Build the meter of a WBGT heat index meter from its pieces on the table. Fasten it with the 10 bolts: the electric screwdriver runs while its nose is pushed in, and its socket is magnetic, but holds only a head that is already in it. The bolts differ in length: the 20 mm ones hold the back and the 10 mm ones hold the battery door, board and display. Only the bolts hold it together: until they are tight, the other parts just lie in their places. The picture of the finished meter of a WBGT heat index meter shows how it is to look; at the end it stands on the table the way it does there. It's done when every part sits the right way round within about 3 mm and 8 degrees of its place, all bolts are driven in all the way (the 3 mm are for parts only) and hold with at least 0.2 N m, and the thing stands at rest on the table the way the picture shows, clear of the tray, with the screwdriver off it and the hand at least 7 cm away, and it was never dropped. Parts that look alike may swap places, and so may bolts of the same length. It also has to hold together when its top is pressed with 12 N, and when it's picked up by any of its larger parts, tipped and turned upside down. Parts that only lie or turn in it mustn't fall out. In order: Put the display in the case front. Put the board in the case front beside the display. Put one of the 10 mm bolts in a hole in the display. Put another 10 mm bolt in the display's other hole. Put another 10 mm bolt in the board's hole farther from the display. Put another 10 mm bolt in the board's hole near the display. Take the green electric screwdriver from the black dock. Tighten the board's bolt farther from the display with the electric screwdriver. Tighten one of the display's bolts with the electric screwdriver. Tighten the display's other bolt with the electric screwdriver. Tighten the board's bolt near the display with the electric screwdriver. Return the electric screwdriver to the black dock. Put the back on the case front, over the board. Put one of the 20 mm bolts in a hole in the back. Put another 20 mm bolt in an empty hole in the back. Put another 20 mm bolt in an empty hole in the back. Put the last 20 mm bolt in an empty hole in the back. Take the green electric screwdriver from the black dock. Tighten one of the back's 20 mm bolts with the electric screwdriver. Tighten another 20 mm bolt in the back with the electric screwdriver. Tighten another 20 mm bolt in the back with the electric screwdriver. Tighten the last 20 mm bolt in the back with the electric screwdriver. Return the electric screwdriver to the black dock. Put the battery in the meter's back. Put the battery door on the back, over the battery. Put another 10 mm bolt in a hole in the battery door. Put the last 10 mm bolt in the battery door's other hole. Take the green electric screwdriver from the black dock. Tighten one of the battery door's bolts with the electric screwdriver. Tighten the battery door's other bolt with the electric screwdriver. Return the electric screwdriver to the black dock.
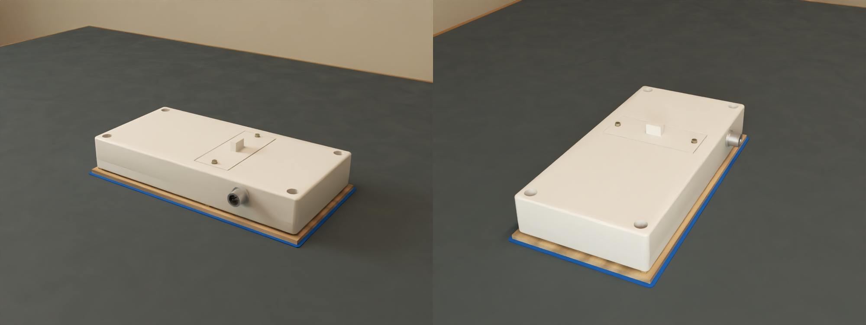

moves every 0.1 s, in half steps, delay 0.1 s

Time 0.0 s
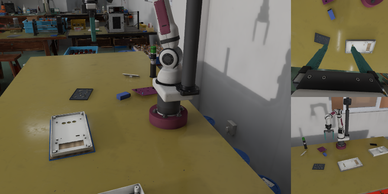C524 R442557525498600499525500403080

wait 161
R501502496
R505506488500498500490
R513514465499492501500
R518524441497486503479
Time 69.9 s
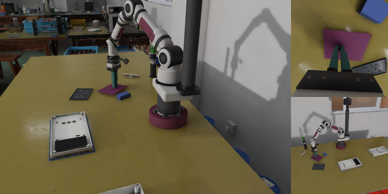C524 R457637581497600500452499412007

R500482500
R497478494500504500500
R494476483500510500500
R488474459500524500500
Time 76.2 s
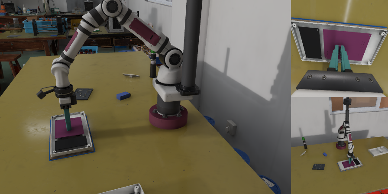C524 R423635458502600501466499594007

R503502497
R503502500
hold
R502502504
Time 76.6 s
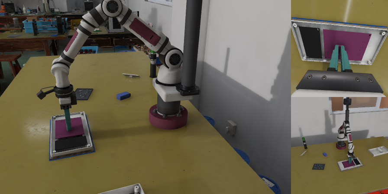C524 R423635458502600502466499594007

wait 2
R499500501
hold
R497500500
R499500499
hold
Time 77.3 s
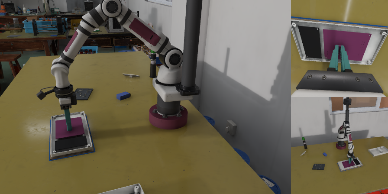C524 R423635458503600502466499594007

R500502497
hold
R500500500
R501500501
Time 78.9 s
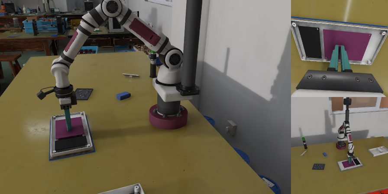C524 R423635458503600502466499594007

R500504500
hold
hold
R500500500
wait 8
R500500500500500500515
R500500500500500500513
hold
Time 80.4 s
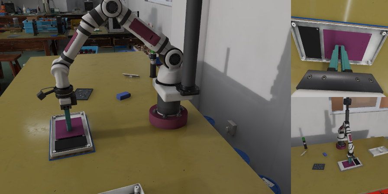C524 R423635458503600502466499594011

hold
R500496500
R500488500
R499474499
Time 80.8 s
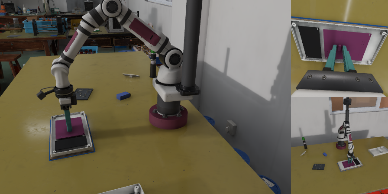C524 R423635458503600502466499594020

R497456500
R499450501
R500464500
R501482499
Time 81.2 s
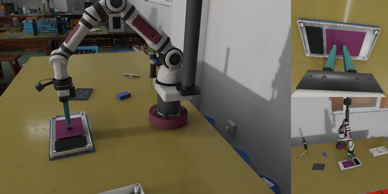C524 R423626458502600502466499594020

hold
R500498500
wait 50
R500500503
R499500510
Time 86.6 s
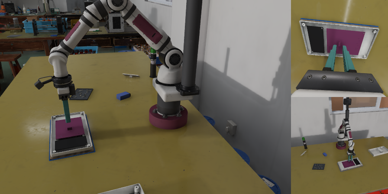C524 R423625458503600502466499594020

R497500524500502500503
R497500551500506500500
R498500577500508500492
R499500596500510500500
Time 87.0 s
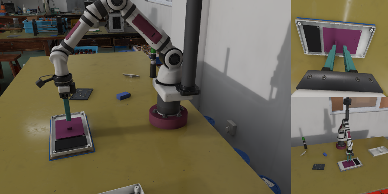C524 R422625464503600502467499595023

R499498602501512501493
R499500605503512500500
R495502606503510500500
R492504609503510500500
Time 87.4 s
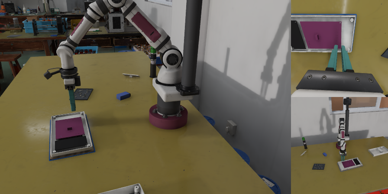C524 R422625484502600501475500597011

R494502611503512500500
R497500608503512500500
R497498608501510501503
R498500609501510501500
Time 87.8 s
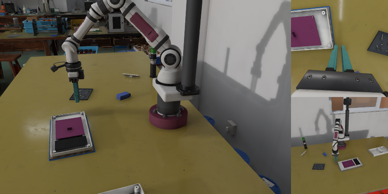C524 R421625503503600501482500598011

R498502609503512500500
R497504608503512500497
R495502609503510500500
R495502609503510500500
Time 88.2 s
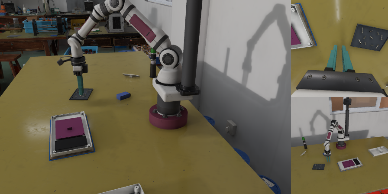C524 R420625528503600500491500600014

R495502606503510500500
R496500599501510501500
R498498579501508501500
R498500550503506500500
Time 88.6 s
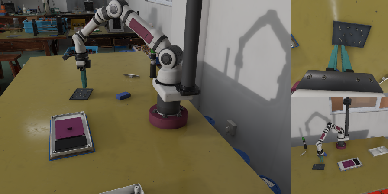C524 R419625550503600500498500600011

R497500524
R498500511
hold
hold
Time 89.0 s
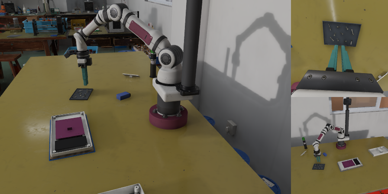C524 R418625557503600500500500600011

hold
hold
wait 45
R500500500500496500500
R501502501500490500500
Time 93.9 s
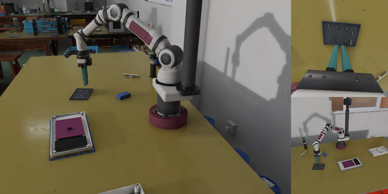C524 R418625557503600501500499600011

R500502503500472500500
R499504501500452500500
R496504502501436499500
R494506503501426499504
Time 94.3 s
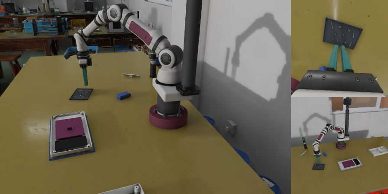C524 R419626557503600502475499597011

R493506505501422499500
R493506505501422499500
R494506503501420499500
R494506503501420499497
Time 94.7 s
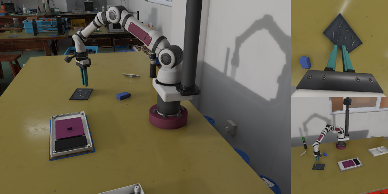C524 R419627559503600504428499569015

R494504503501420499500
R493504502501422499500
R493506502501420501500
R494506503501420501500
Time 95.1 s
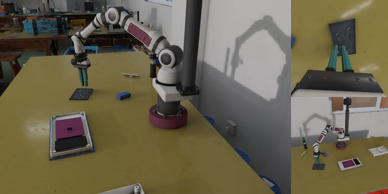C524 R418628560501600507402499519012

R494506503503420500500
R493506502503420500500
R493508502501420501500
R494508503501422501500
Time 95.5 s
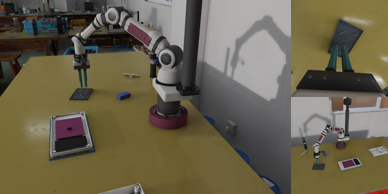C524 R417630562496600507408499462012

R494506503501420501500
R494506503501420501500
R494506503501420501500
R494506503501420501500
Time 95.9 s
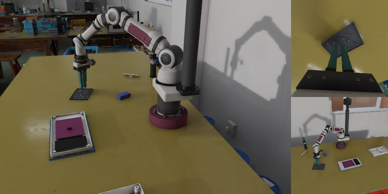C524 R415631564492600505443499418012

R493506502500422503500
R494506500500420503500
R494506500500420503500
R494506500500420503500
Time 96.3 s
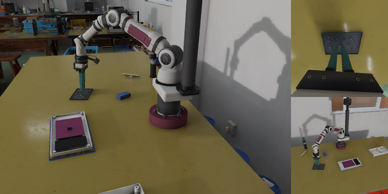C524 R413632564490599499497499400012

R494506500500420503500
R494506500500420503500
R494506500499420504500
R494506503499420504500
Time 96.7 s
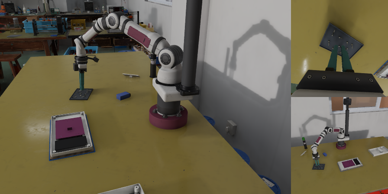C524 R410634564490599493552499414012

R496506502500426503500
R496506502499432501500
R497506500499448501500
R499504501499470501500
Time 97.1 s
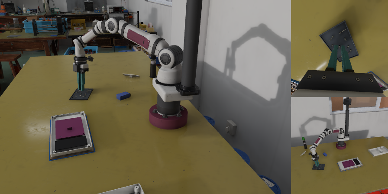C524 R408635564494599488587499451012

R500502500500488500500
hold
hold
hold
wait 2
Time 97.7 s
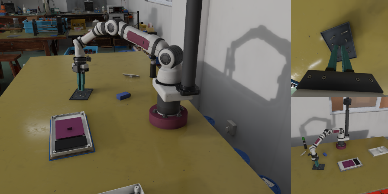C524 R408635564495599487591499459012

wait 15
R499502499500498500500
R499508499
R499514499500498500500
R500518500500498500500
R500516500
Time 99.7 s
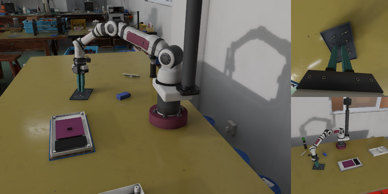C524 R408637563495599487592499460012

R500514500
hold
hold
R500500500501500501488
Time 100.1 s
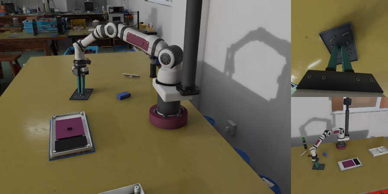C524 R408640563495599487592499460012

hold
hold
hold
hold
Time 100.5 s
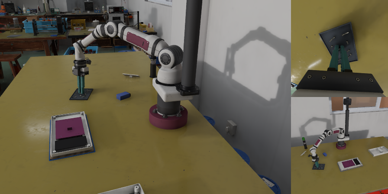C524 R408640563495599488592500460006

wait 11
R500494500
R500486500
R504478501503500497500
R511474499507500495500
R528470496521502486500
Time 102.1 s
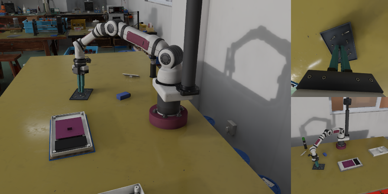C524 R408637564495599488592500460006

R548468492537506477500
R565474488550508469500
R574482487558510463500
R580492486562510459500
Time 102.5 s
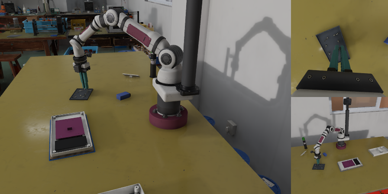C524 R418631563508599511590498457006

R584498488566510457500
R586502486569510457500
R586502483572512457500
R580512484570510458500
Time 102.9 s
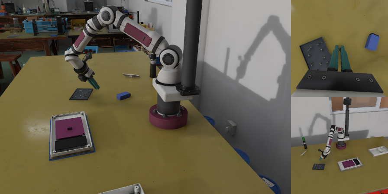C524 R435630561535579551586495449006

R569524484563510463500
R550524486548508474500
R529516489528504485500
R514508494512502492500
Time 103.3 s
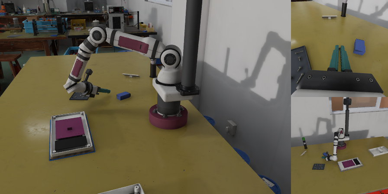C524 R450632559554540574581499442006

hold
hold
hold
hold
hold
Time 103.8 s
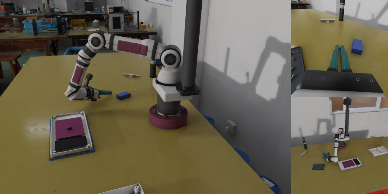C524 R452633558556534576581499441006

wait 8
R500502500
R500504500
R500508500
R500510497
R500510497
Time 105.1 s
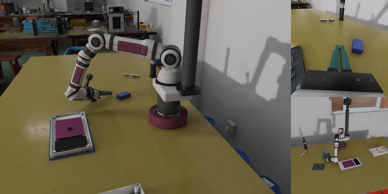C524 R452633558556534576581499441006

hold
hold
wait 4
R501502499500500500516
hold
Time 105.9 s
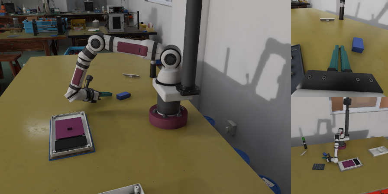C524 R451635558556534576581499441006

hold
R500500500
hold
R500500500499500501500
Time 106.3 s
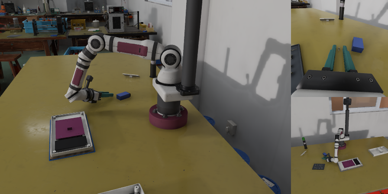C524 R452635558556534576581499441022

R499500499493500505500
R497500497482500514500
R497498497470500521500
R497498497462500527500
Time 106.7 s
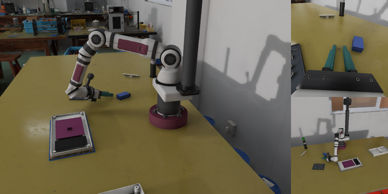C524 R451635557553544573581499441022

R497496494455500532500
R497496494452500535500
R497496497452500535500
R499498501452500535500
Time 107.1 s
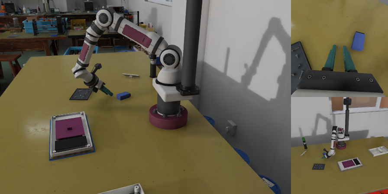C524 R450636556539575554581499442022

R500500500451500533500
R500502500451500533500
R500504500452500535497
R500504503456500533496
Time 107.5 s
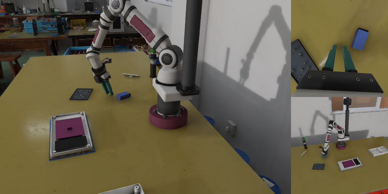C524 R450637555518595523582498443022

R499504501460500529508
R499504501470500521508
R497502500484500512508
R499500499495500506500
